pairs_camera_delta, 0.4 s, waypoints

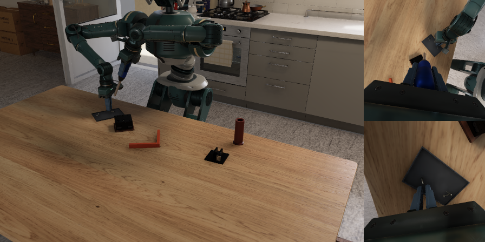R -379 -70 1845, 0 89 45, -26 43 -86, 8. L -259 -221 1567, -38 67 63, 43 -47 77, 35. Base. Camera 1551, 0 -89 -45

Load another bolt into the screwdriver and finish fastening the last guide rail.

R: position x=+3 y=+2 z=+0 rotation rx=+0.0 ry=+0.1 rz=+0.1 grip=+1 | L: position x=+0 y=-1 z=-1 rotation rx=+0.0 ry=+0.1 rz=+0.0 grip=-35
